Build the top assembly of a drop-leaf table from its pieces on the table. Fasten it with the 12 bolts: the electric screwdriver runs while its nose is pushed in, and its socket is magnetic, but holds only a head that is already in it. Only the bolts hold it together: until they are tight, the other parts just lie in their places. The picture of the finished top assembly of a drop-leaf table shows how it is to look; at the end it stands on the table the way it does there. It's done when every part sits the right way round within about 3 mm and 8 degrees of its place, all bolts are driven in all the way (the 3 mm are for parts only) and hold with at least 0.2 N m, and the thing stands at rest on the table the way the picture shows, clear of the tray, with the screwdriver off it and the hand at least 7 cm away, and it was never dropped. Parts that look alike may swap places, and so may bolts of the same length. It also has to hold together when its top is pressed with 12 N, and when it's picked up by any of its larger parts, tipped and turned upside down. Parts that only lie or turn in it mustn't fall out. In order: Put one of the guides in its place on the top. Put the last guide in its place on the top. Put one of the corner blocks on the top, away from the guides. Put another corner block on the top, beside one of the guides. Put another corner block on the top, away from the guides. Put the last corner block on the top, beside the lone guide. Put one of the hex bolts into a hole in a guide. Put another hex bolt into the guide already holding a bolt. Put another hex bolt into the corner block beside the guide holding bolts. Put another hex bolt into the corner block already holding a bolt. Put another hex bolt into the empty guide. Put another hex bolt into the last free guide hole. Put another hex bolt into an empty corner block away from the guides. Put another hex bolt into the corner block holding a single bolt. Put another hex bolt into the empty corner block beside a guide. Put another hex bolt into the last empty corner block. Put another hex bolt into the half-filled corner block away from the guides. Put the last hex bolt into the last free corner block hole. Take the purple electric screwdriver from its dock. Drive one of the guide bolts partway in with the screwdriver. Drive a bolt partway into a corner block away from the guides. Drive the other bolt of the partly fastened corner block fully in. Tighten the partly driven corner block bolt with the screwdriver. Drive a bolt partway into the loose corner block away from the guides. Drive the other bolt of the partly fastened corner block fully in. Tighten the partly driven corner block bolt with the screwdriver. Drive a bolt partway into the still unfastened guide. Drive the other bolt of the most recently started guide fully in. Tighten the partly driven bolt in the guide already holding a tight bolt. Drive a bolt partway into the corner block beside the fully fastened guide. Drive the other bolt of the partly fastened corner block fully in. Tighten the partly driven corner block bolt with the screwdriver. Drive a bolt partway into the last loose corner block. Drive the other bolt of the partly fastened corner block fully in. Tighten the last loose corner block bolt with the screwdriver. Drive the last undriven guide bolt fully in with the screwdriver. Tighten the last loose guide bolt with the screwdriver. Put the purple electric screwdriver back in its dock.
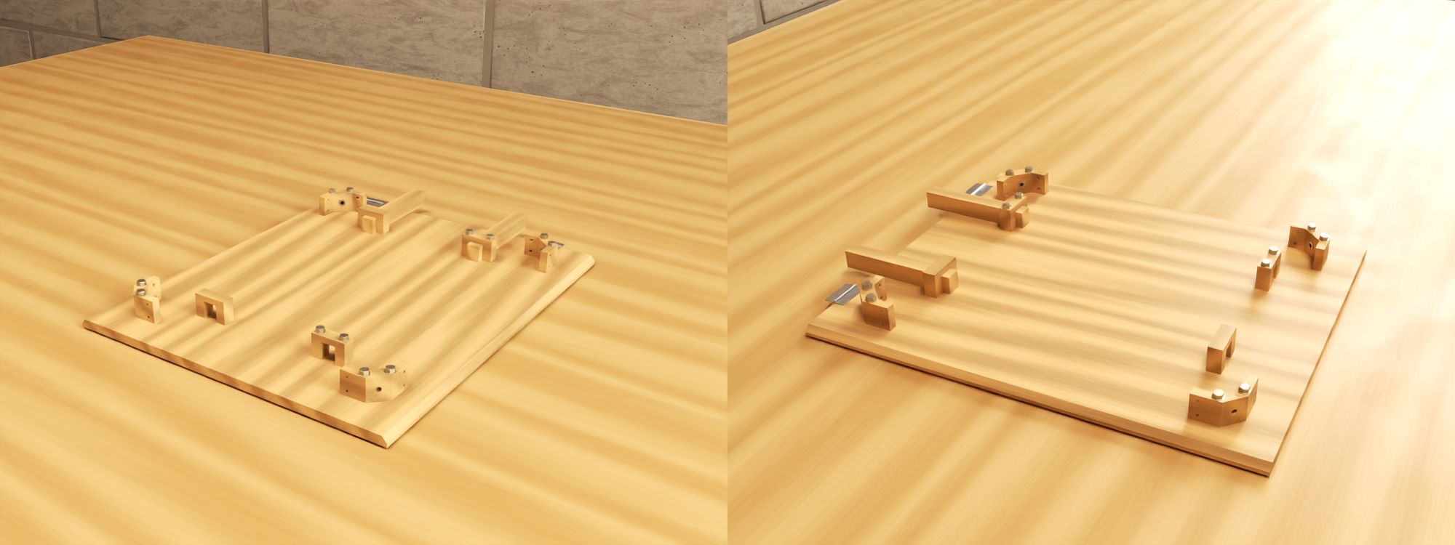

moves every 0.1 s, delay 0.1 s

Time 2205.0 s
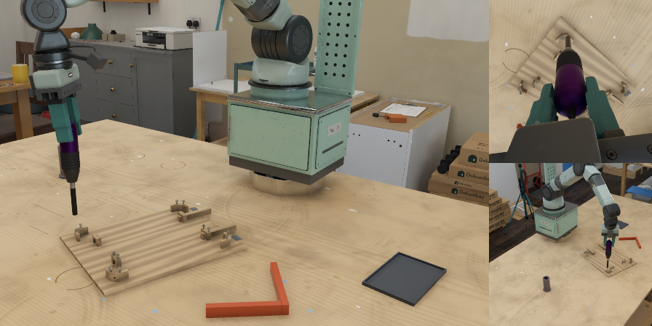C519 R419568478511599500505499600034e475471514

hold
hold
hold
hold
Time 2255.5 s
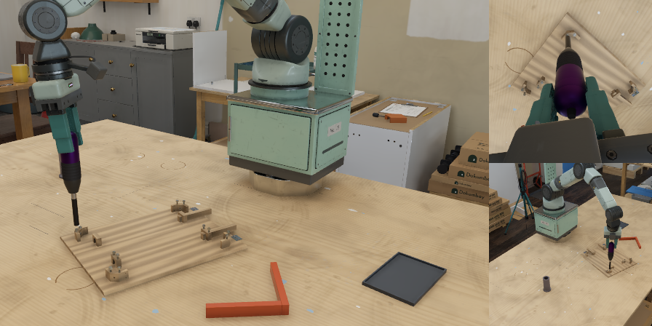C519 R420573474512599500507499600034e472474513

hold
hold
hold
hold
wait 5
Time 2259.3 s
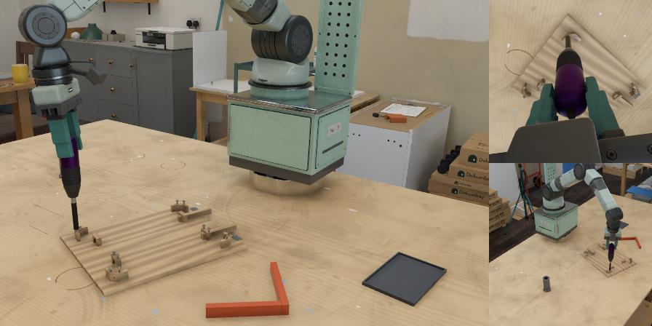C519 R420575474512599500507499600034e472475513

hold
R500503500
R500503500
R500504500
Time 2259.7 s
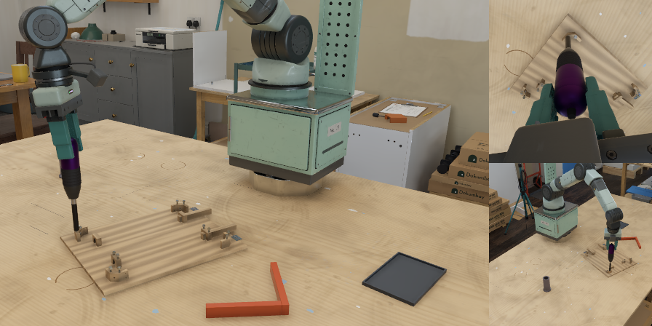C519 R420575474512599500507499600034e471475513

R501504500499500500500
hold
hold
R500504499
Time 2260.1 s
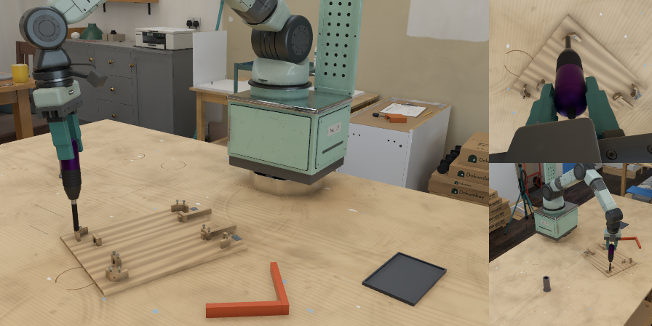C519 R420575474512599500507499600034e471475513

hold
hold
hold
R501504500
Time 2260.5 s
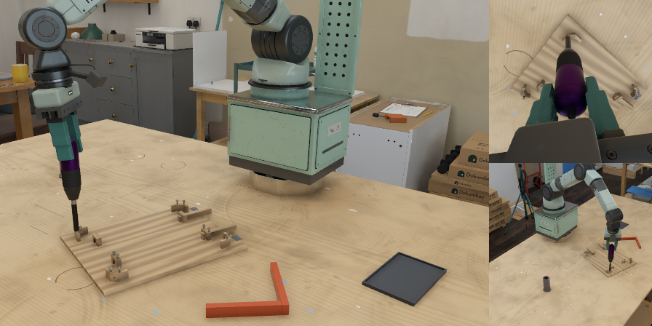C519 R420576474512599500507499600034e471476512

hold
hold
hold
hold
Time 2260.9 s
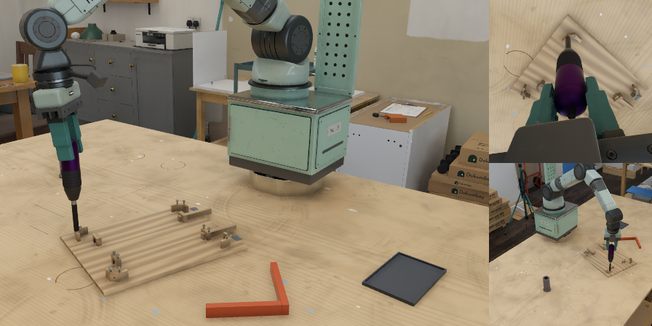C519 R420576474512599500507499600034e471475513

hold
hold
hold
hold
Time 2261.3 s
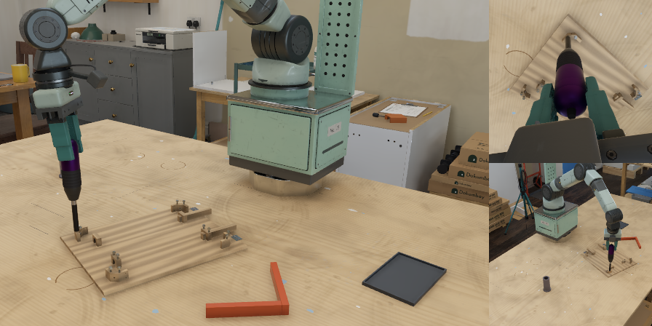C519 R420576474512599500507499600034e471475513

hold
hold
R500504500
hold
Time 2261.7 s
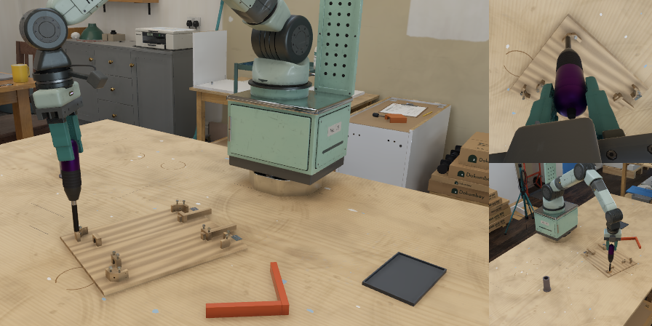C519 R420576474512599500507499600034e471475513

hold
hold
R501504499
hold
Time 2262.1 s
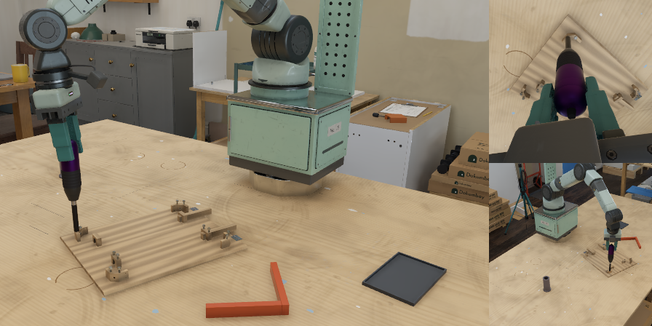C519 R420576474512599500507499600034e471476513

hold
hold
hold
hold
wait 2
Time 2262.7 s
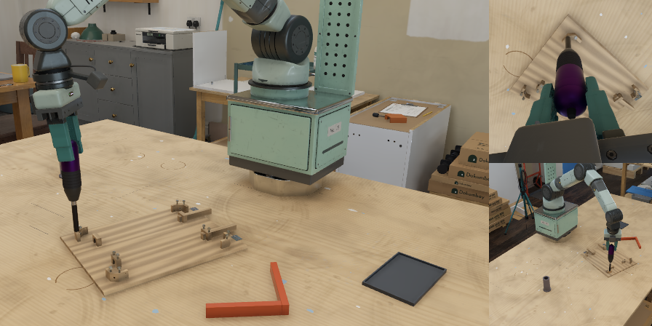C519 R420576474512599500507499600034e471476512

hold
hold
hold
hold
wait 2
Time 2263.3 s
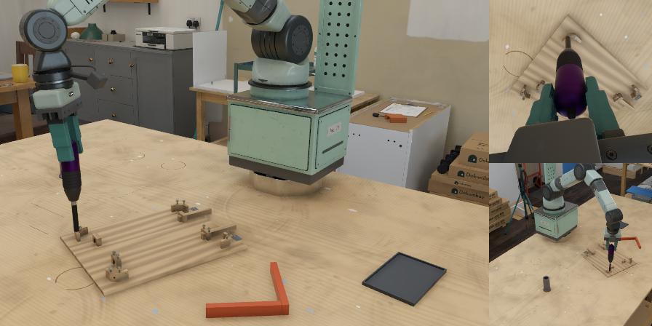C519 R420576474512599500507499600034e471476512

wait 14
R500503500
R501501503497500500500
R501499506495500500500
R501500510493500500500
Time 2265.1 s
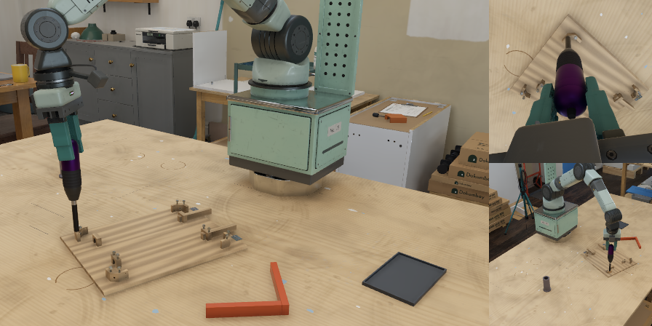C519 R420576475511599498507501600034e471475513

R501502512491500500500
R502502515489500501500
R502503516488500501500
R502504516489500500500
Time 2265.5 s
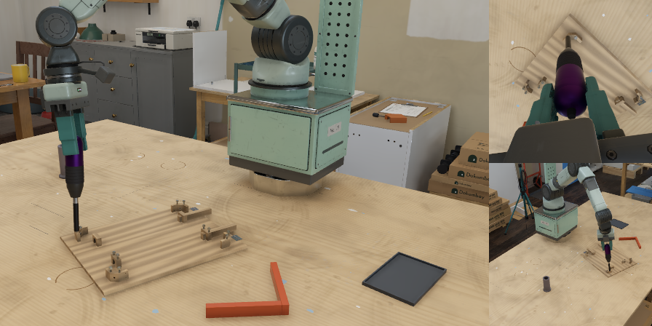C519 R420576480510598484507515599034e470469521

R501504517488500500500
R502504517488500500500
R502505516489500500500
R502506514490500500500
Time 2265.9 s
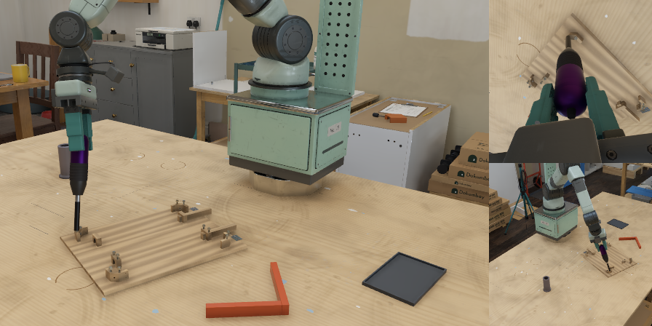C519 R421577487509594467507533594034e466465534

R501505513491500500500
R501504510494500500500
R501502507496499500500
R501499503498499499500
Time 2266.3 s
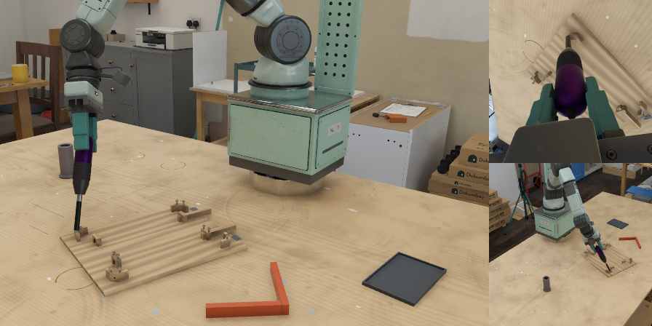C519 R421579492508589455506544590034e461464546

R500494500501500499500
R500487492506500499500
R500480487510500499500
R505478491510500500500
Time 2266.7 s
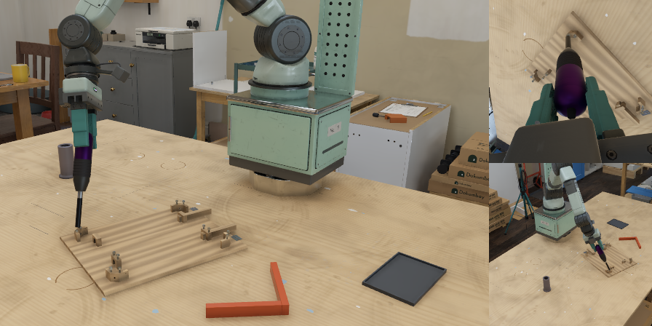C519 R421576490509591460506540592034e463463544

R512479502507500500500
R525481512506500500500
R536483519508500499500
R540488521509500499500
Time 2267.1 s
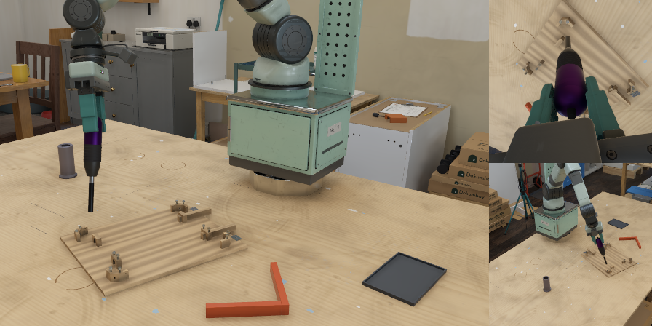C519 R429568492510595471507529596034e473457538

R542492522510500499500
R542496522510500499500
R543498522510500499500
R542500522510500499500
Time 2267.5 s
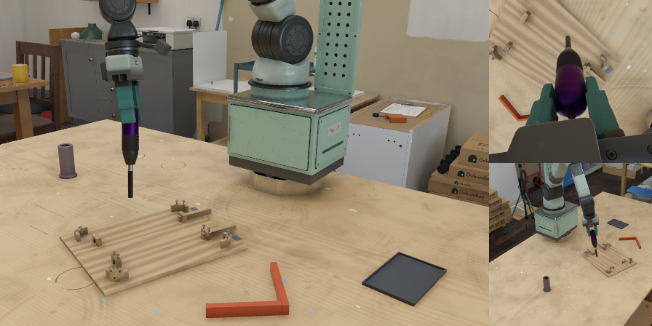C519 R446565501511598484507515599034e486449539

R541502521509500499500
R534504517508500499500
R526505513506500500500
R515506507504500500500
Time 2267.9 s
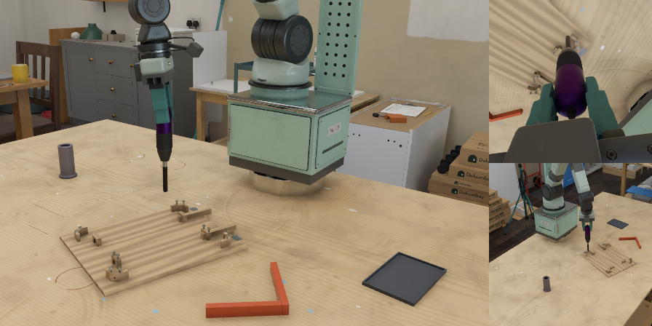C519 R461567509512599497507503600034e495444539

R507505503
hold
hold
R500499500
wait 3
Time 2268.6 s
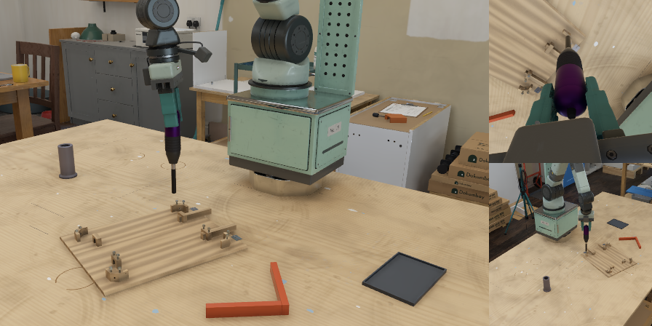C519 R464569510512599499507500600034e496444538

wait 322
R502502500
R505506500500499500500
R506508500
R503507500
